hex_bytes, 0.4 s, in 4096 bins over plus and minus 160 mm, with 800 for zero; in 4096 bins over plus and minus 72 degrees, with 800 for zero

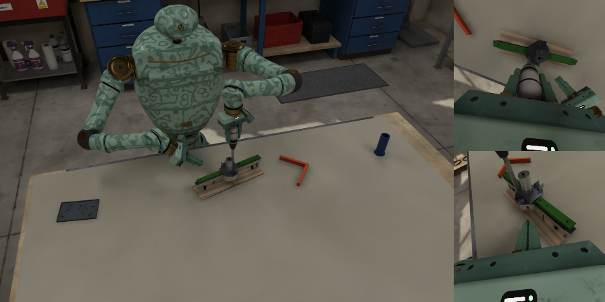R -113 1064 1127, 81 59 0, 0 1 -100, 2. L 25 945 1146, 0 100 -1, -86 0 -51, 36. Base. Camera 1159, 0 66 75, 100 0 0

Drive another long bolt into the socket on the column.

88F7B78807FE82A7FAFFA800800800800800800C2B800800800
